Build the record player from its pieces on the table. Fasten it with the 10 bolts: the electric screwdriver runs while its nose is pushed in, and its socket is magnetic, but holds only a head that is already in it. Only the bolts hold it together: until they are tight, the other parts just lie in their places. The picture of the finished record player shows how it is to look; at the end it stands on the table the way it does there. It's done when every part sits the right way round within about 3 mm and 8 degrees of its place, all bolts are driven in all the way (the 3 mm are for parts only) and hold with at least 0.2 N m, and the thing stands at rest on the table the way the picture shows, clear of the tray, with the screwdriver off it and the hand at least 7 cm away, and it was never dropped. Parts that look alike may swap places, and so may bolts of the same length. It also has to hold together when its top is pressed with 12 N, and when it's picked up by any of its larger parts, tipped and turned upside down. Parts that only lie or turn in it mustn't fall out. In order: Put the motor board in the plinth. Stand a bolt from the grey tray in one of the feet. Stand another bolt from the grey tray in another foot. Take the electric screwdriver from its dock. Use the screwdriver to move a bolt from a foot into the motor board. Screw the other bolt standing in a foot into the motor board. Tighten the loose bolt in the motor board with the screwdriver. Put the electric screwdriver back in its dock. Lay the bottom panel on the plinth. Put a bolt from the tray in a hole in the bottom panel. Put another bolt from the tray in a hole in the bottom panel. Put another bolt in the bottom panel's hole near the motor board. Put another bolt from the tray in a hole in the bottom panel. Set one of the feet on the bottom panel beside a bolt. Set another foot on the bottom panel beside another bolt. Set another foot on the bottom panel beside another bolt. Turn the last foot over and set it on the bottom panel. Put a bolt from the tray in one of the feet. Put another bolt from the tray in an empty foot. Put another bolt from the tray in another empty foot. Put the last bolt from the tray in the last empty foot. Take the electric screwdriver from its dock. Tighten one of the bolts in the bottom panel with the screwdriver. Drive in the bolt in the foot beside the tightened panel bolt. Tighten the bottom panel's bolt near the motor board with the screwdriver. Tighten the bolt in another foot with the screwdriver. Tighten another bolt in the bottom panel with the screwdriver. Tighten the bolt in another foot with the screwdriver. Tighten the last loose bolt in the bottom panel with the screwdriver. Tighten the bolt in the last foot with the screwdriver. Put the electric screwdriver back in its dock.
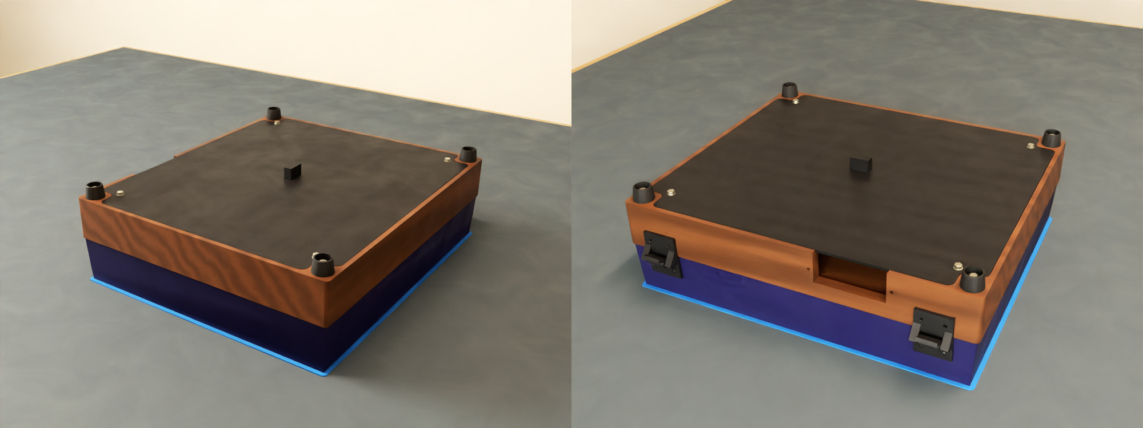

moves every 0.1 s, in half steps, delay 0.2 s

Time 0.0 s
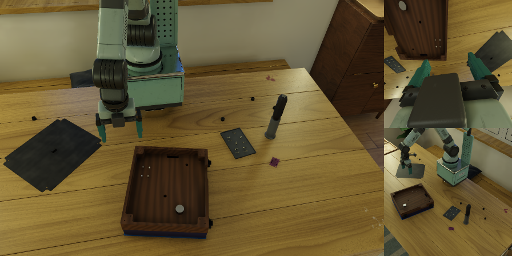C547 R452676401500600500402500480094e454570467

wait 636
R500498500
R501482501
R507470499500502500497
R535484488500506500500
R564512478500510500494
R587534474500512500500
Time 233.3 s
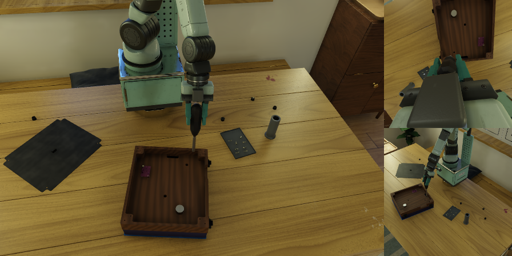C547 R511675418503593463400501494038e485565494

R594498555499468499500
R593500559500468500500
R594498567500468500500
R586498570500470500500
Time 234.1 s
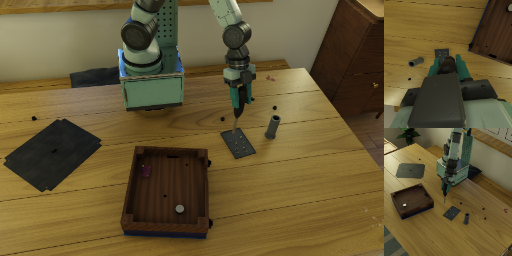C547 R549676443518593467413500451038e492567501

R561500590500470500500e505502503
R557500594500470500500e504502502
R555498598500470500500e506502500
R551498599500470500500e507504499
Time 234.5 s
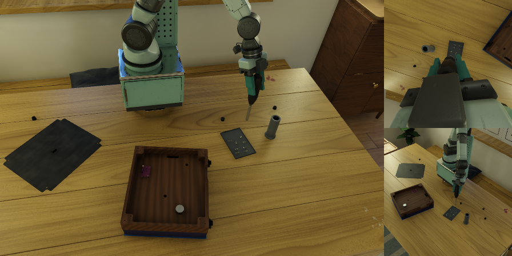C547 R564676461525593472425500434038e494567504

R548498602500470500500e510504499
R543498606500470500500e511506501
R537496609500470500500e513506502
R530498612501472499500e514508501
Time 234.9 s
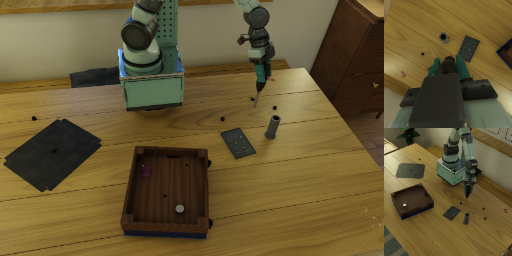C547 R575676481530593478441500419038e496568504

R524500615501472499500e516508500
R517504610500472500500
R514506603500474500500e521512506
R509514583500478500500
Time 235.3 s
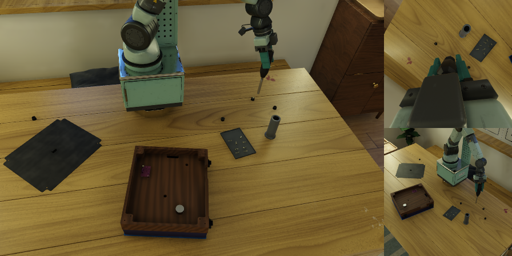C547 R582676504534593485459500409038e499570505

R506520558501486499500
R503526540501490499500
R500526527500494500500e520512504
R499526517500494500500
